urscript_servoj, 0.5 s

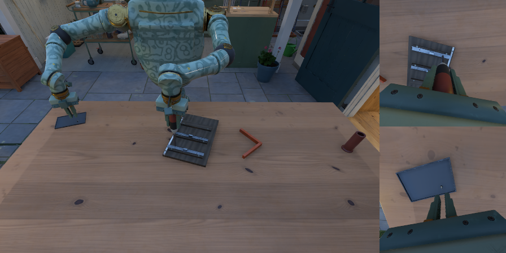R joints 40 78 -52 97 -128 85 155, 401 -487 58, 0 0 -100, -30 95 0, 12. L joints 87 8 -77 60 113 -116 -107, 587 54 177, 0 0 -100, -27 -96 0, 32. Torso joints 309. Base. Camera 1135 117 690, -72 0 -69, -1 100 1
servoj([0.6900, 1.3618, -0.9060, 1.6979, -2.2313, 1.4823, 2.7115]) # right
rq_move(228) # right
servoj([1.5148, 0.1384, -1.3408, 1.0458, 1.9644, -2.0161, -1.8736]) # left
rq_move(182) # left
set_torso([0.309])
set_base([0.000, 0.000, 0.0000])

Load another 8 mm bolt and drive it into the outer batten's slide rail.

servoj([0.6895, 1.3624, -0.9059, 1.6989, -2.2311, 1.4813, 2.7125]) # right
servoj([1.4899, 0.1385, -1.3368, 1.0424, 1.9278, -1.9840, -1.8968]) # left
rq_move(205) # left
